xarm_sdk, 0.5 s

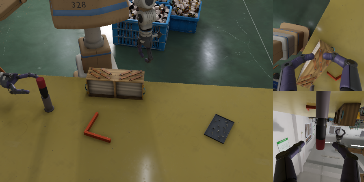R 432 -346 923, 50 87 0, -87 50 0, 79, tips 0 -48 146, 0 48 147. L 416 199 951, 1 -1 -100, 97 23 1, 20, tips 0 19 130, 0 -18 130. Base. Camera 1437 -134 1781, -69 20 -70, 27 96 1
right.set_servo_cartesian([432.3, -346.5, 922.8, 6.4, 89.7, 66.6])
right.set_gripper_position(535)
right.move_thumb(0.0, -48.1, 146.0)
right.move_index(0.0, 48.0, 146.7)
left.set_servo_cartesian([416.5, 199.2, 950.6, 179.6, 0.8, 103.5])
left.set_gripper_position(137)
left.move_thumb(0.0, 19.0, 130.2)
left.move_index(0.0, -18.0, 130.5)
base.move(0.0, 0.0, 0.0)

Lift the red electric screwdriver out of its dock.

right.set_servo_cartesian([432.8, -346.8, 923.4, 18.4, 89.8, 78.6])
right.move_thumb(0.0, -48.7, 146.0)
right.move_index(0.0, 47.9, 146.8)
left.set_servo_cartesian([382.0, 300.4, 991.0, 179.9, 0.1, 103.5])
left.set_gripper_position(136)
left.move_thumb(0.0, 18.9, 130.2)
left.move_index(0.0, -17.8, 130.5)
